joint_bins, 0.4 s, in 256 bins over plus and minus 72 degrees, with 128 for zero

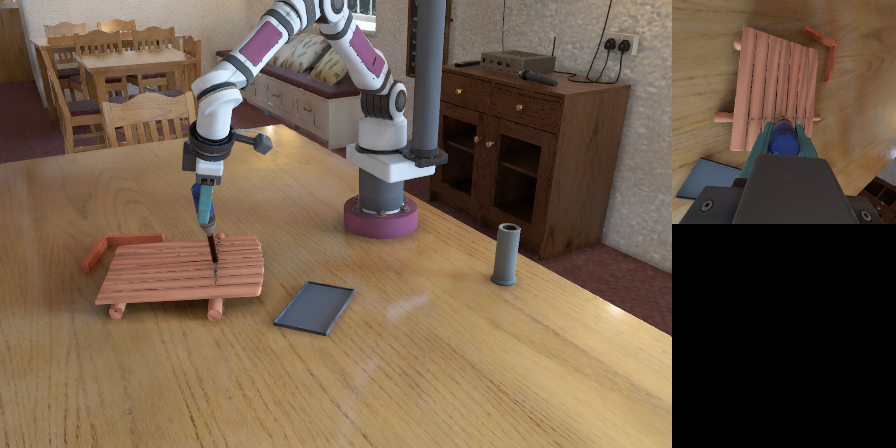R joints -28 41 78 -52 88 30, 434 113 170, 4 -46 -89, -32 -85 43, 30. Camera 664 1038 550, -43 -81 -41, -88 47 -1

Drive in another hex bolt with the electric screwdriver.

132 119 137 135 118 129 65
